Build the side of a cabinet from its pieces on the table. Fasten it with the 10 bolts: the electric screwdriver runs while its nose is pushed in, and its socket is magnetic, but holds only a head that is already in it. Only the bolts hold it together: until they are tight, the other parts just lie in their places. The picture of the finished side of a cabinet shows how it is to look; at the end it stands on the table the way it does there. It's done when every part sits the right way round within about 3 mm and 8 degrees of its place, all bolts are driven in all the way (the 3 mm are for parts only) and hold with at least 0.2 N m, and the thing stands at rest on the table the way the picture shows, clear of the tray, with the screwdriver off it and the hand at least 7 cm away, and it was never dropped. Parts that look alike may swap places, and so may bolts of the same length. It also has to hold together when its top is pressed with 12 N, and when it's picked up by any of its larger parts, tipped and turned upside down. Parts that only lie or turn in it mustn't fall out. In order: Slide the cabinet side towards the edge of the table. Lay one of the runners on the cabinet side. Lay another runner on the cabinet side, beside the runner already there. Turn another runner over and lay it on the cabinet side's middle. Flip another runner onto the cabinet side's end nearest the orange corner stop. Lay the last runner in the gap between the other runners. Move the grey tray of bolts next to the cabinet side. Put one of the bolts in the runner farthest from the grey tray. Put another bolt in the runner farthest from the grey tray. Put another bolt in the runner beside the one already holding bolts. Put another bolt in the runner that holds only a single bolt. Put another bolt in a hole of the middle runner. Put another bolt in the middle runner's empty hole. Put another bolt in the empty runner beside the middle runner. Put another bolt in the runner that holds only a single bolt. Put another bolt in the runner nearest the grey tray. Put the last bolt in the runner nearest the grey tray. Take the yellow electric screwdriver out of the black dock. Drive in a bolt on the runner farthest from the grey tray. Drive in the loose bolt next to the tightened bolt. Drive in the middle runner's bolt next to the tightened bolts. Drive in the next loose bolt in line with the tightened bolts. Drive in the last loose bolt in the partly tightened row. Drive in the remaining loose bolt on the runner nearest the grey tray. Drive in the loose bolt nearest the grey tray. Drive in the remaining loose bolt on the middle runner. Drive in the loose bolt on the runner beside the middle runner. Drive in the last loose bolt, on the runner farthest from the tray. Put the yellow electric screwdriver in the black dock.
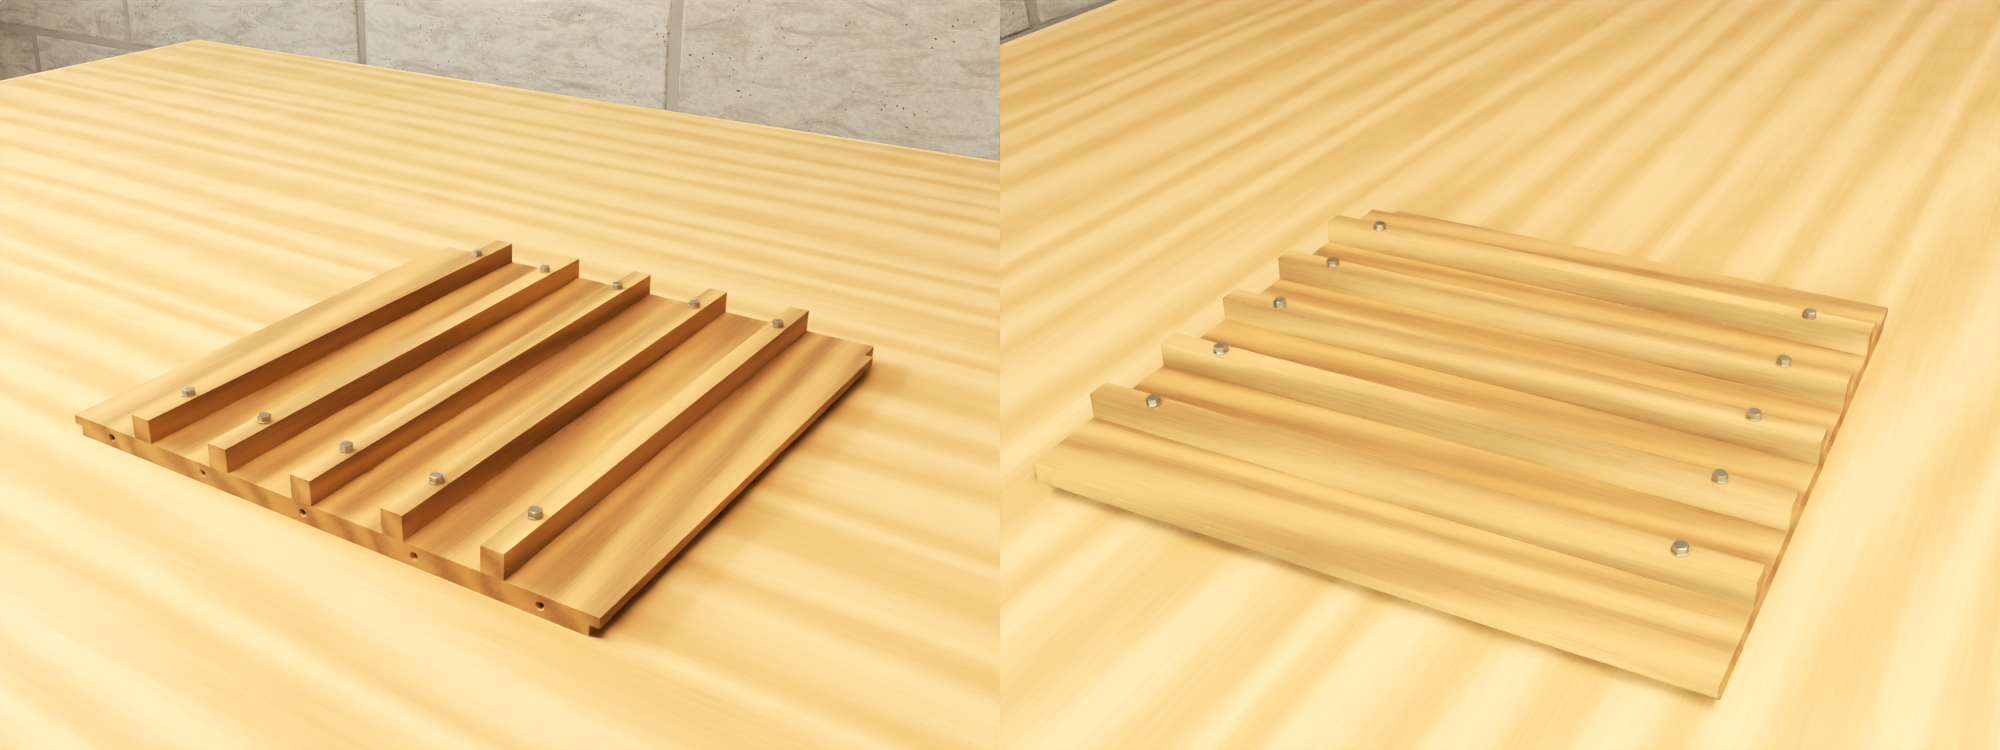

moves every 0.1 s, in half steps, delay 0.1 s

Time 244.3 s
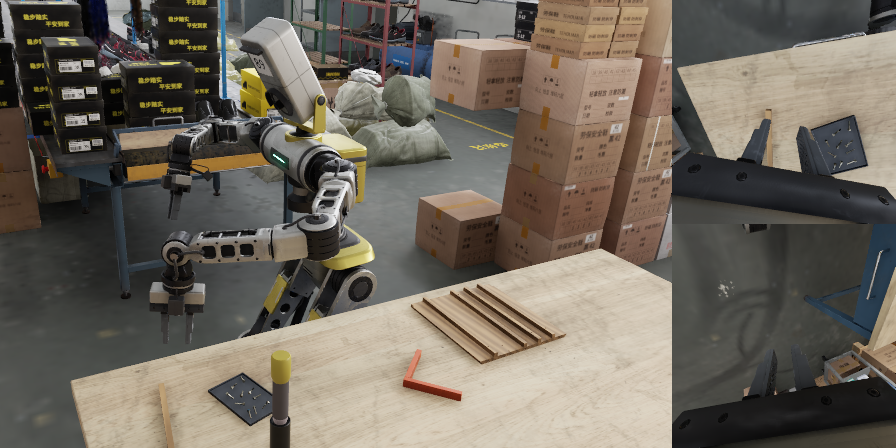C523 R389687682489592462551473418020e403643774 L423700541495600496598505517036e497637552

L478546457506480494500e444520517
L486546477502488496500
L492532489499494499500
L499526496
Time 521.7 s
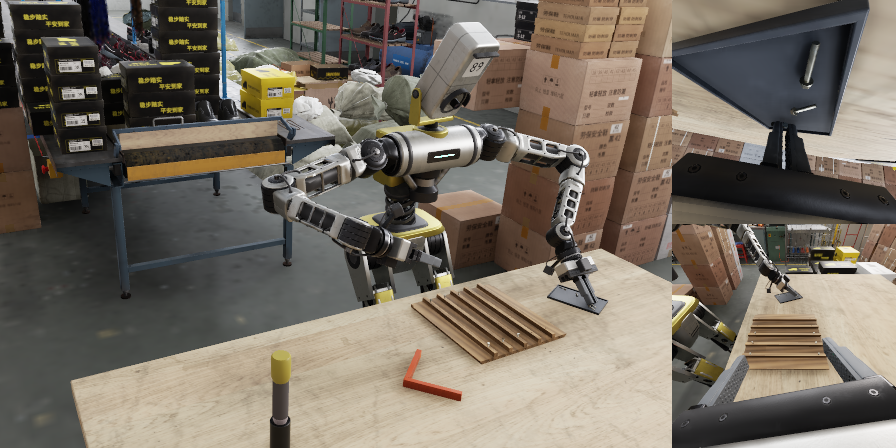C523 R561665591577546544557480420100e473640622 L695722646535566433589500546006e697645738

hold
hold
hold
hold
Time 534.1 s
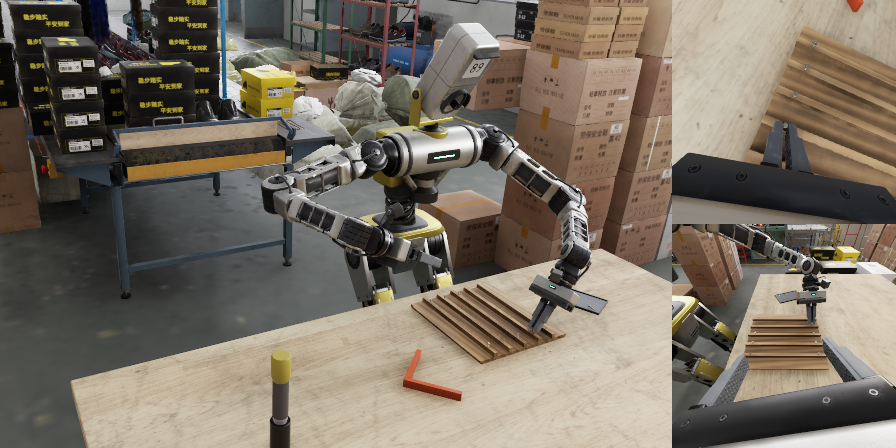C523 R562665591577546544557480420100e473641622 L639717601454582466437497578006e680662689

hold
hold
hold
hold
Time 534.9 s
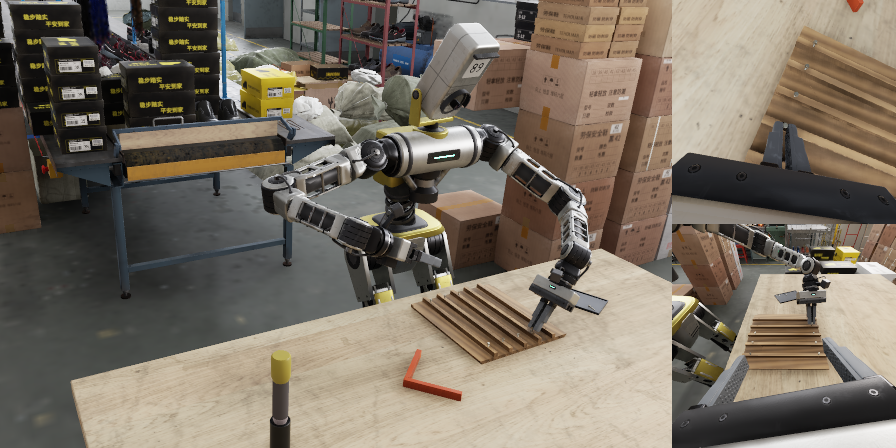C523 R562665591577546544557480420100e473641622 L639717601454582466437497578006e680662689

hold
hold
hold
hold
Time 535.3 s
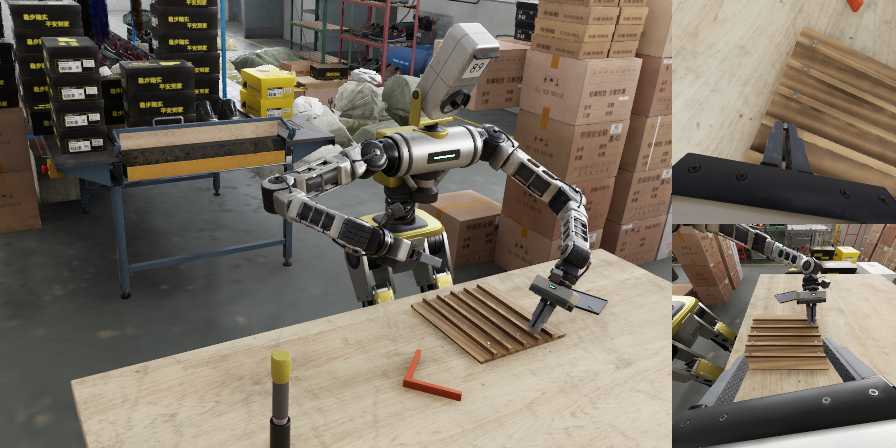C523 R562665591577546544557480420100e473641622 L639717601454582466437497578006e680662689

hold
hold
hold
hold
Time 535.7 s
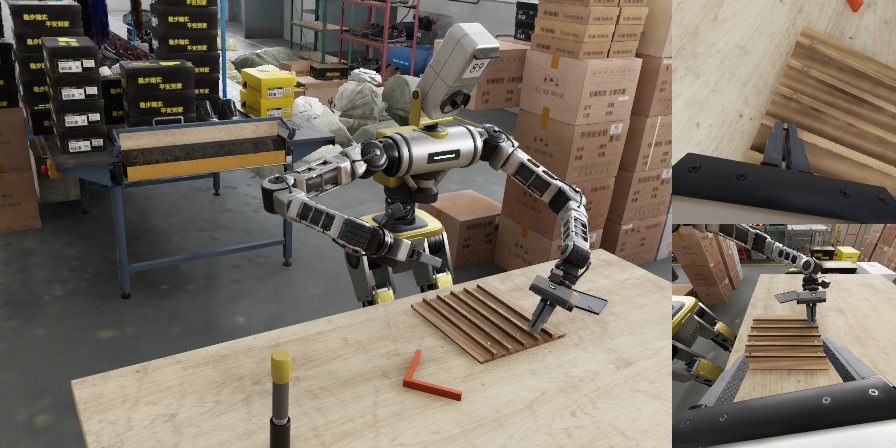C523 R562665591577546544557480420100e473641622 L639717601454582466437497578006e680662689

hold
hold
hold
hold
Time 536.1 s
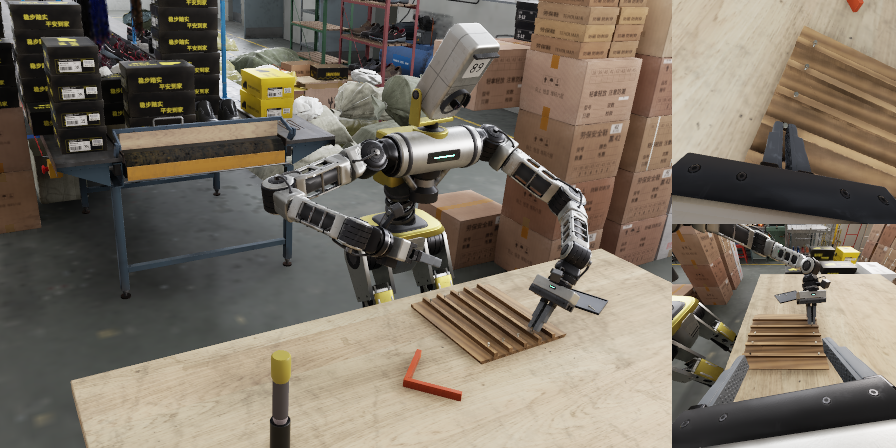C523 R562665591577546544557480420100e473641622 L639717601454582466437497578006e680662689

hold
hold
hold
hold
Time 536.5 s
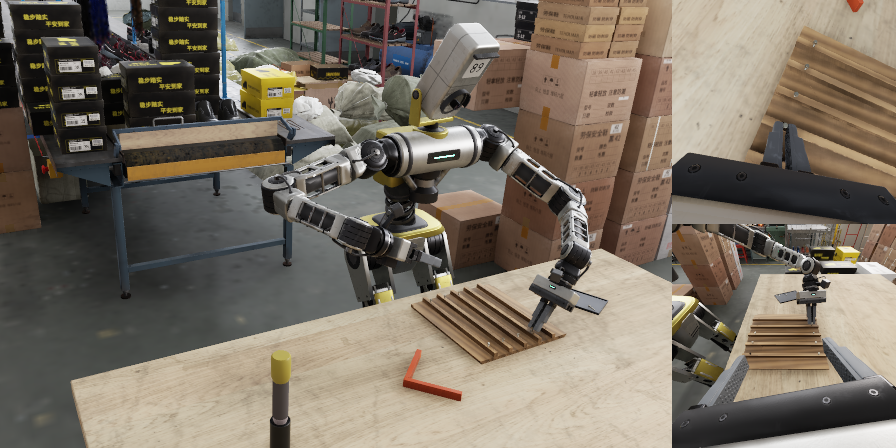C523 R562665591577546544557480420100e473641622 L639717601454582466437497578006e680662689

hold
hold
hold
hold
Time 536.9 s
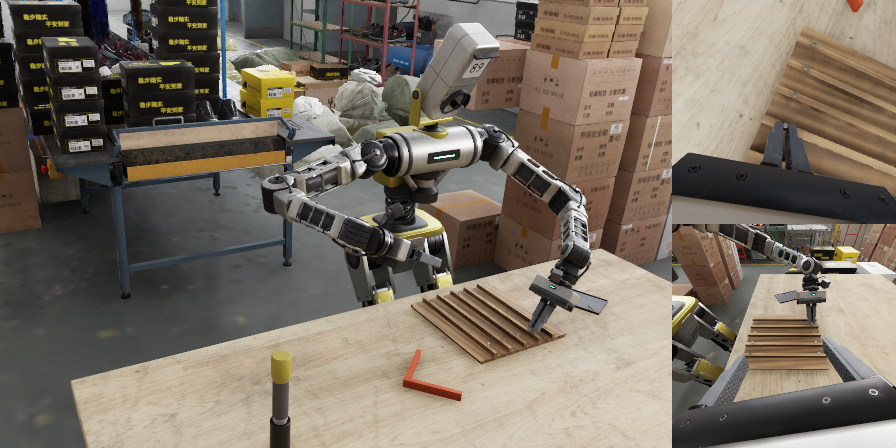C523 R562665591577546544557480420100e473641622 L639717601454582466437497578006e680662689

hold
hold
hold
hold
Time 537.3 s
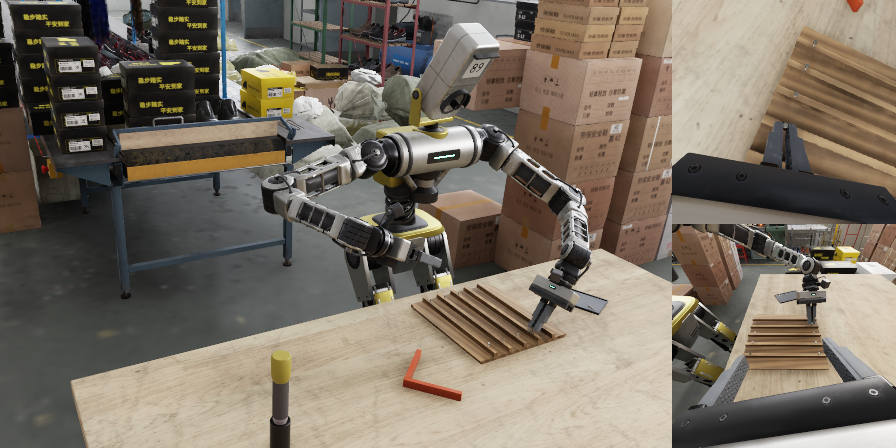C523 R562665591577546544557480420100e473641622 L639717601454582466437497578006e680662689

hold
hold
hold
hold
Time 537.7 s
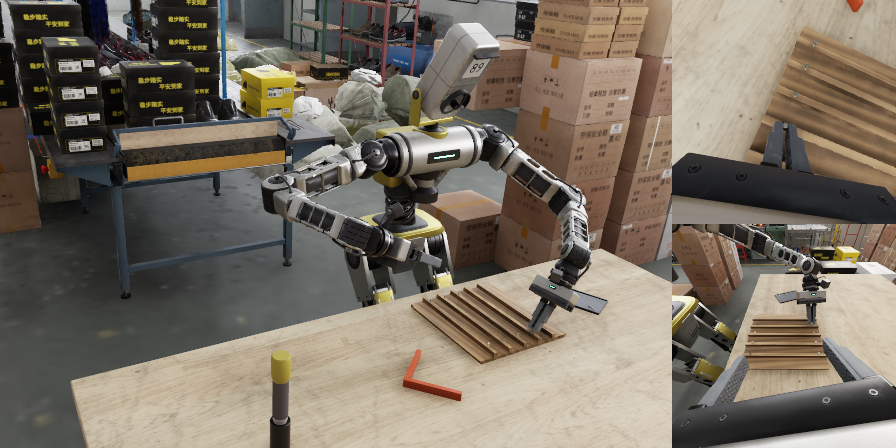C523 R562665591577546544557480420100e473641622 L639717601454582466437497578006e680662689

hold
hold
hold
hold
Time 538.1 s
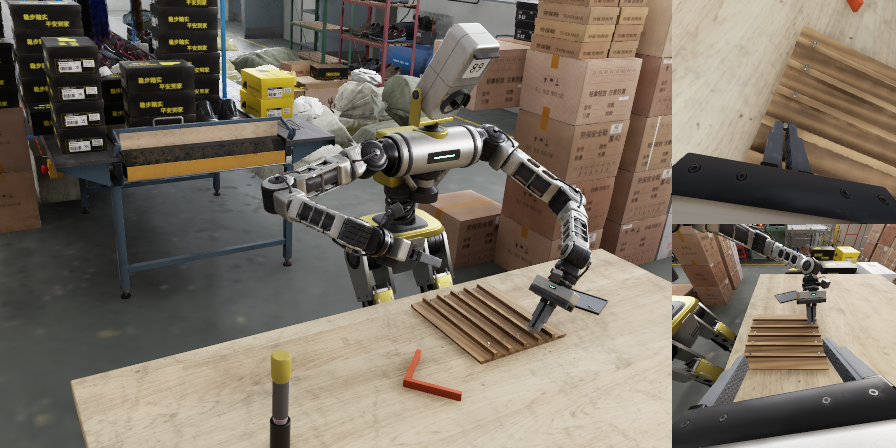C523 R562665591577546544557480420100e473641622 L639717601454582466437497578006e680662689

hold
hold
hold
hold
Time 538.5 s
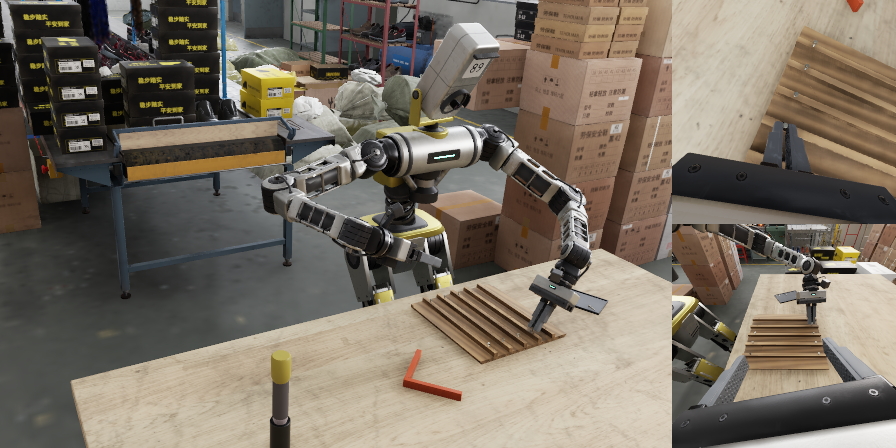C523 R562665591577546544557480420100e473641622 L639717601454582466437497578006e680662689

hold
hold
hold
hold
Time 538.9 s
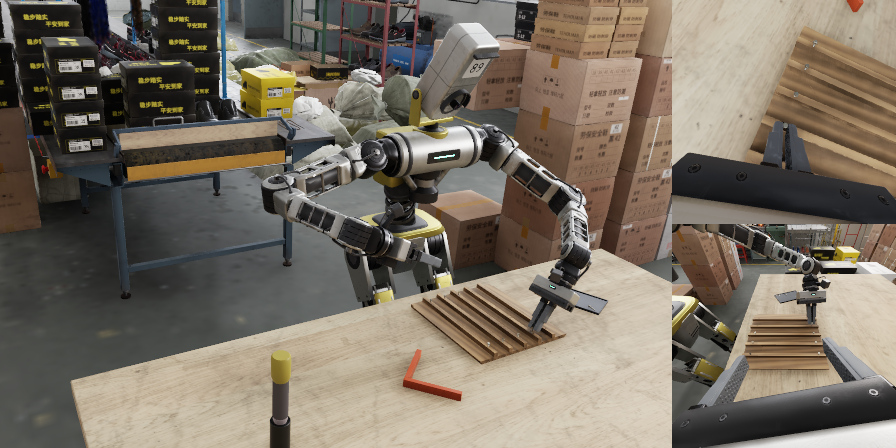C523 R562665591577546544557480420100e473641622 L639717601454582466437497578006e680662689

hold
hold
hold
hold
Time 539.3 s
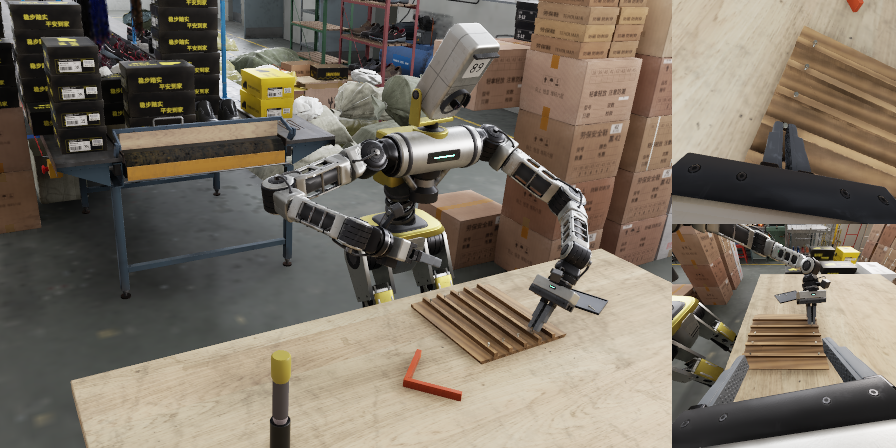C523 R562665591577546544557480420100e473641622 L639717601454582466437497578006e680662689

hold
hold
hold
L500500500500500500514
